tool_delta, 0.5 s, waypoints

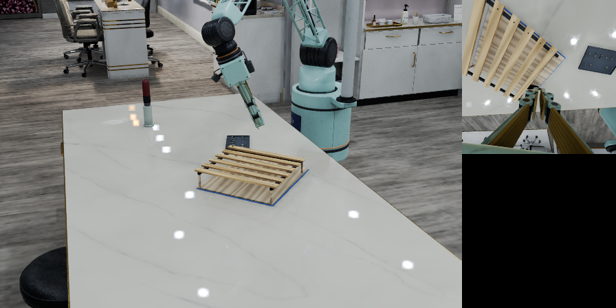R 88 609 1816, 40 92 0, 0 0 100, 5. Base. Camera 786, 0 38 93, 100 1 0

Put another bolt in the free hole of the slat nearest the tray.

R411406585503554503495
